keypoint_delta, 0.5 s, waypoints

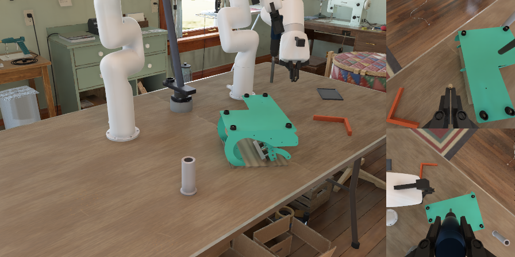R 265 194 1161, 35 94 -6, -16 0 -99, 34. L 364 383 1246, -3 82 -57, -100 0 4, 2. Camera 616, 0 43 90, 100 0 0

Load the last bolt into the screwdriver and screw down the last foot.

R500499500498500486502500514 L501517470436472492423472478
